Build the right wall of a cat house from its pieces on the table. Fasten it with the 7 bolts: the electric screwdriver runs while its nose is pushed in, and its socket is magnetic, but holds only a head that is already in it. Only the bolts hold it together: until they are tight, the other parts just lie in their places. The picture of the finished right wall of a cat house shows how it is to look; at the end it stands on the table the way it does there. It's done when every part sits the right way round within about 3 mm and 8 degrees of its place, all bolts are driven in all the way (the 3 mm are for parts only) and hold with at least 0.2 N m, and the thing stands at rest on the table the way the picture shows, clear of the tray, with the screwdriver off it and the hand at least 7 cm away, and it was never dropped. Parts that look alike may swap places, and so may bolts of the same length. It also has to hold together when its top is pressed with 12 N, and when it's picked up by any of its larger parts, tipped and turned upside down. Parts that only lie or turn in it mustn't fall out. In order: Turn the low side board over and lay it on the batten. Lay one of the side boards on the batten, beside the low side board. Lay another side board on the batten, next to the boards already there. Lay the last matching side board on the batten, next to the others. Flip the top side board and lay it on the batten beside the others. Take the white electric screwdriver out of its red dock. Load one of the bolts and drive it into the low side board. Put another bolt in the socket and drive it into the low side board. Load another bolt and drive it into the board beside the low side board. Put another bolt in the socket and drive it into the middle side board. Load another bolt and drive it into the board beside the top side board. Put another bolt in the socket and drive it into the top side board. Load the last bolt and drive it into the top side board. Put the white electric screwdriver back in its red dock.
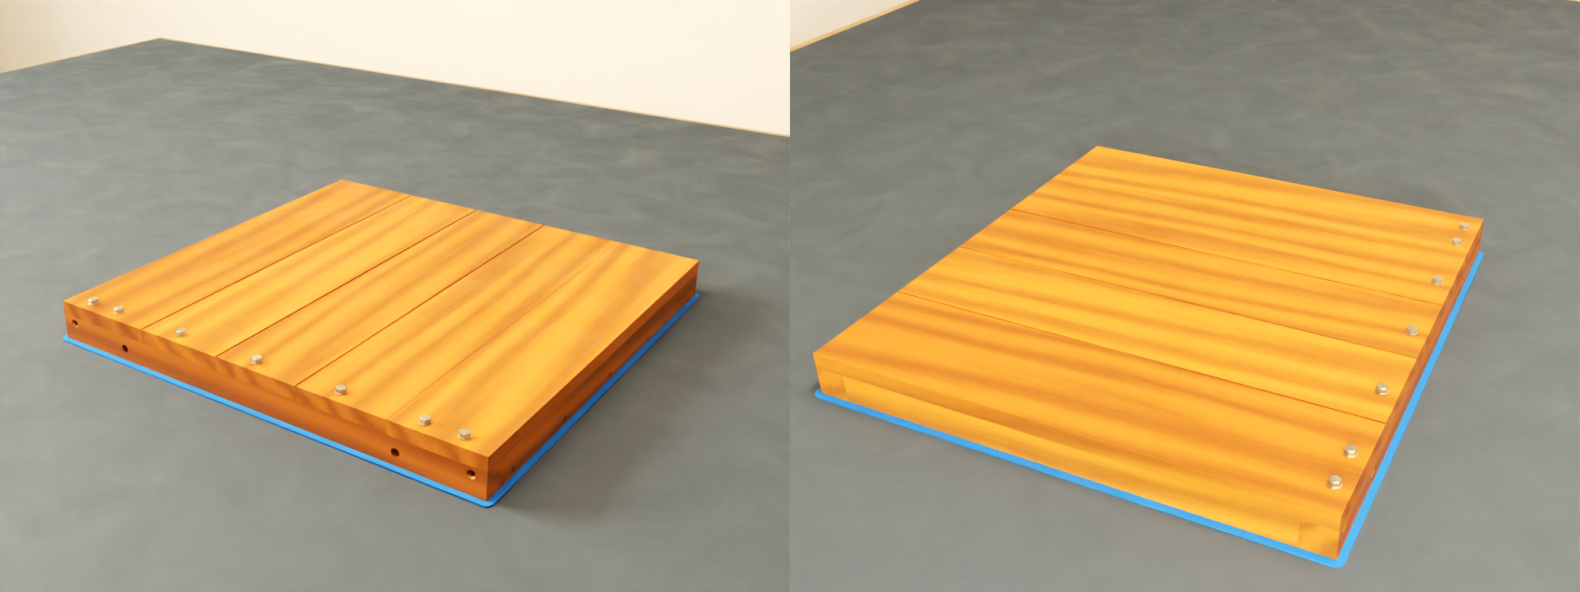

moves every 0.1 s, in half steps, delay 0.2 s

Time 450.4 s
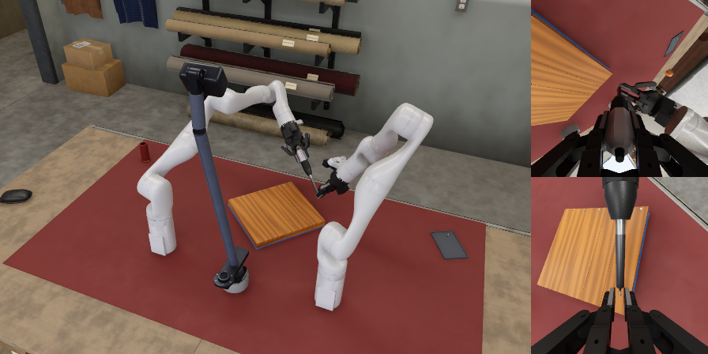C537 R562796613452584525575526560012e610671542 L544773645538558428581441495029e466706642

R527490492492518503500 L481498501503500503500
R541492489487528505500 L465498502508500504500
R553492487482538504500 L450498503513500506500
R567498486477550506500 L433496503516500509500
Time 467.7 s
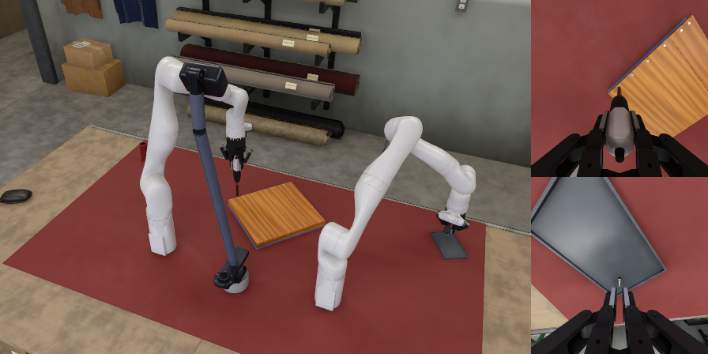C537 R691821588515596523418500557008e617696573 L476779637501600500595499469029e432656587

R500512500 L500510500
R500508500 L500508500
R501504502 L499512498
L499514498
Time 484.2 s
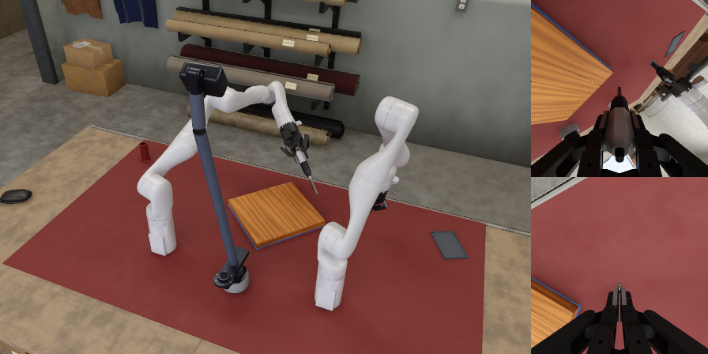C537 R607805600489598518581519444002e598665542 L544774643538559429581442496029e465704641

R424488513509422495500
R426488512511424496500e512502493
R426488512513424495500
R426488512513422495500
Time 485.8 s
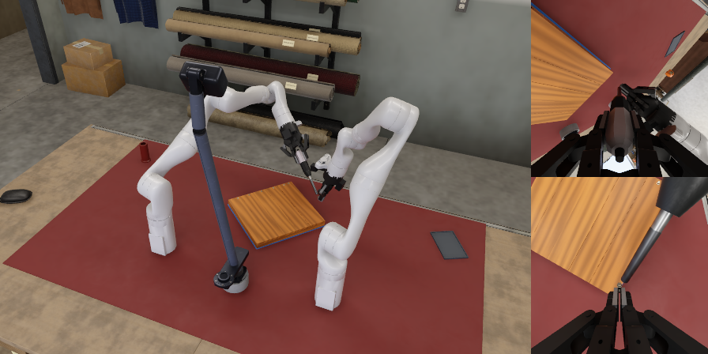C537 R563798610476596514558503581002e599666545 L544774643538559429581442496029e465704641

hold
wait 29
R498500501
R497498503
R496498506501500502500
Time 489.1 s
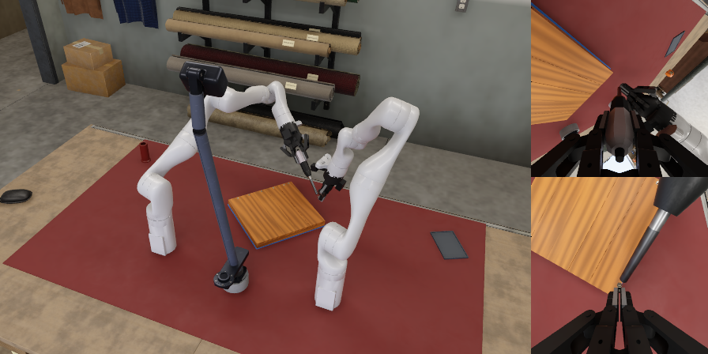C537 R563798610476596514558503581002e600667544 L544774643538559429581442496029e465704641

R496496506
R498498505499500503500
R498496505
R499496503
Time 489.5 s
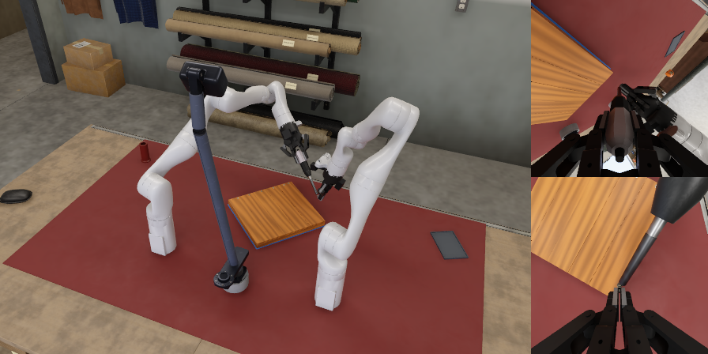C537 R562797611475596514558504581002e600667545 L544774643538559429581442496029e465704641

R499496503
R500498504
R502500506500502500500
R501502504497508503500
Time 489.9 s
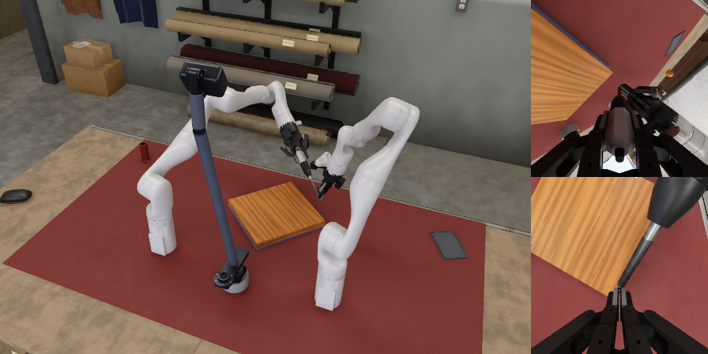C537 R562796611474596513558504581002e600667545 L543773643538559429581442496029e465704641

R501500502490516508500
R500498500484522510500
R497498499481526511500
R495498498481526511500
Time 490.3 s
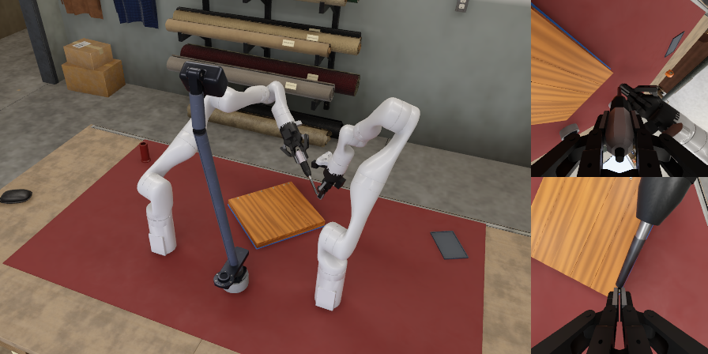C537 R562796612471595510566512574002e601668547 L544773643539559429581442496029e465703641

R496498500483522511500
R498498501490514508500
R498498501495508504500
hold
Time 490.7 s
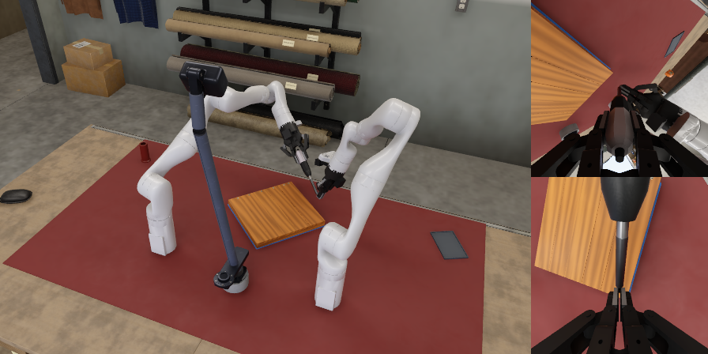C537 R561796611466594504575525562002e603670550 L544774643538559429581442496029e465703641

hold
hold
hold
hold
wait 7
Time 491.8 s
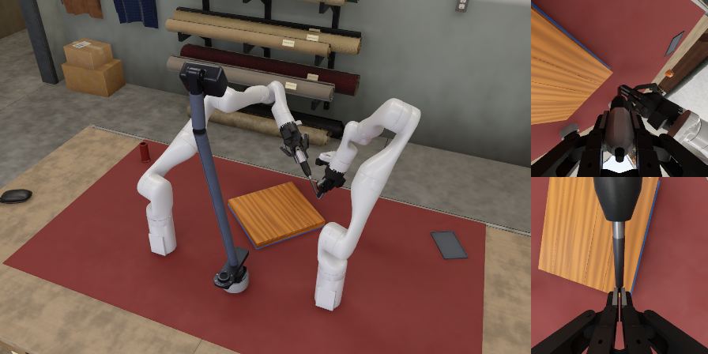C537 R561796611465594503576526560002e603671550 L543773643538559429581442496029e465704641

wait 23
R498500501500500500514
R498500501500500500506
hold
R502500499 L500498500
R502500499 L499496503499500498500
hold
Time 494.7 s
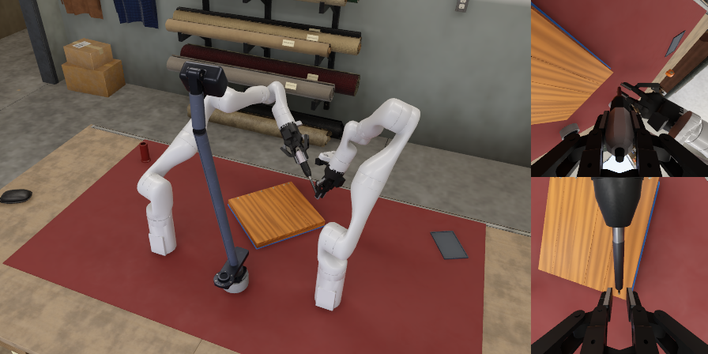C537 R561796612465594503576526560011e603671550 L544774642538559429581442496029e465704641

R502498499
R504494499
R509486497502500499503 L496500500500500500500
R518480491501500497500 L487500499503500501500
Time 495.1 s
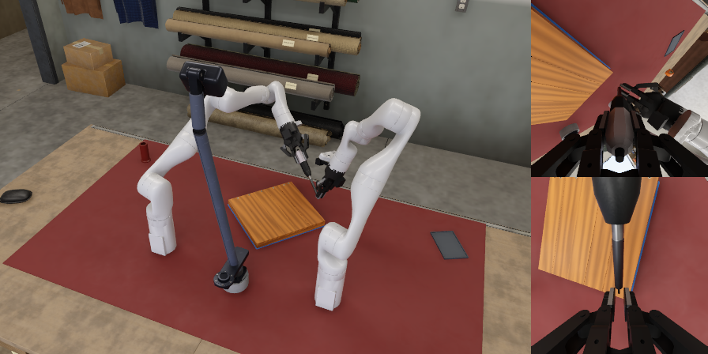C537 R561796611465594503576526560012e603671550 L544774643538558429581442496029e465704641

R531476484500500494511 L472498500506500504500
R544472480499498492500 L456496503509500507500
R556468473498498488510 L439498503514500508500
R570468464497498486500 L422500503517500511500
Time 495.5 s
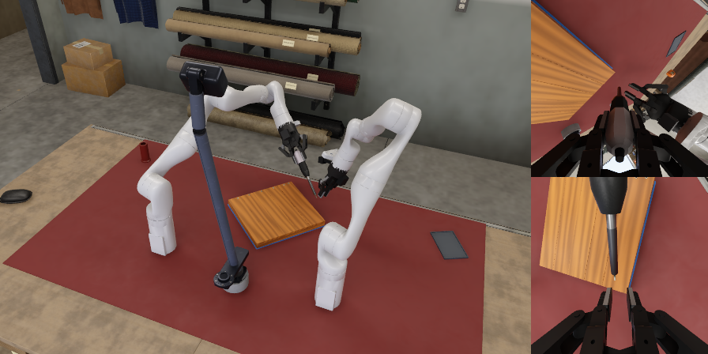C537 R565792610467594504576524560023e602668546 L541774642538560430582443495029e464701640

R580468456498498484510 L410496504519502512500
R586472451498498482500 L401494503523502515500
R586472451498498482505 L396490502523502515500e464428437
R588474448498498482500 L394490501523502515500
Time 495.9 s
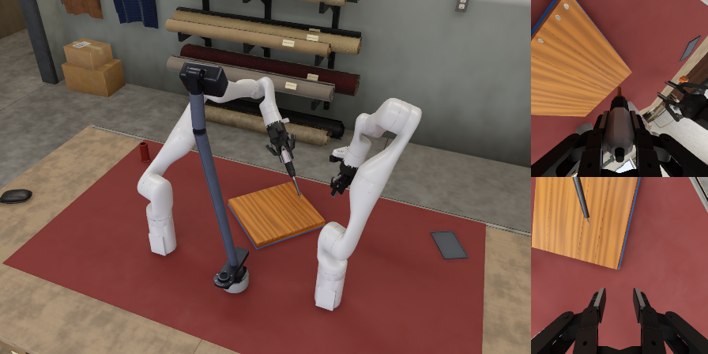C537 R581785601478598503578516561044e596662533 L523774643532572439586451487029e455684630

R583476448498500482504 L393494503523502515500
R574478453498498482500 L391496504523502517500
R565482463498498484500 L391494504523502517500
R554486472500500487500 L393494503523502515500
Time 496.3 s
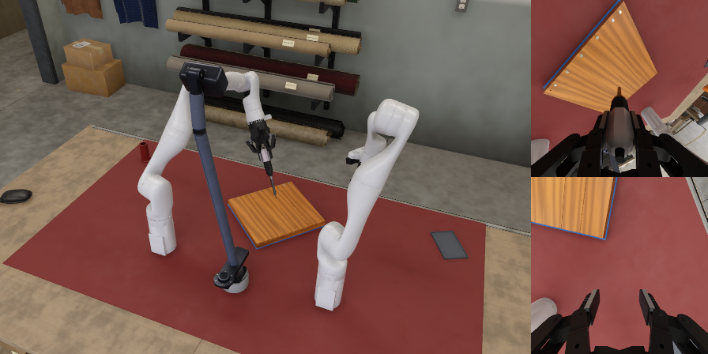C537 R597780592489599502578507562055e592658526 L503772643525583451590461480029e449673620

R539490479499500492500 L401496503522500513500
R527494486498500494500e501500491 L413498502519500512500
R515496494499500496500 L430500502515502512500
L446506503512502510500
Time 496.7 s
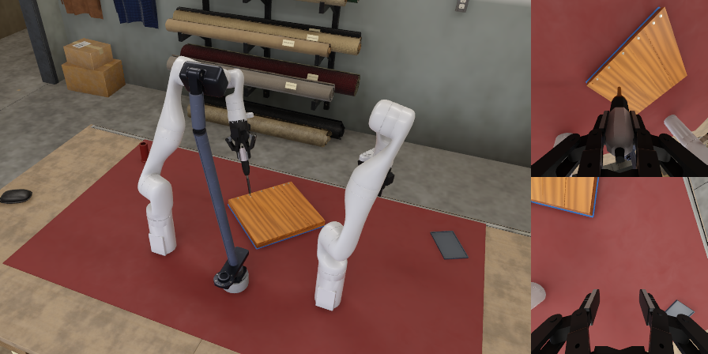C537 R609776585499600501578501562056e588656521 L479772644515593467594476474029e436662605

L462510501509500507500
L477512502
L491514503501500502500
L499516503
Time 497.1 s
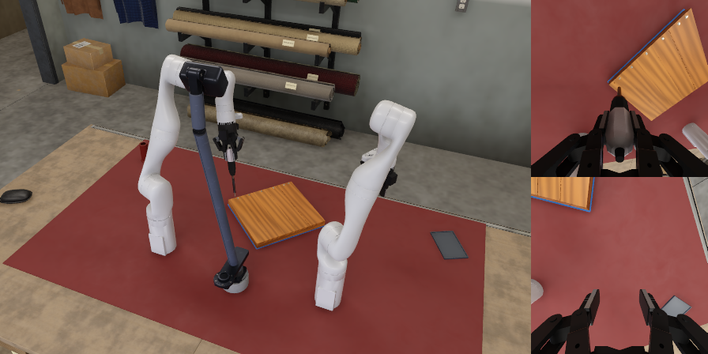C537 R610776585500600500578500562056e589656520 L469773644509596474595483472029e433659601

L501514502
L500510500
L500506500
hold
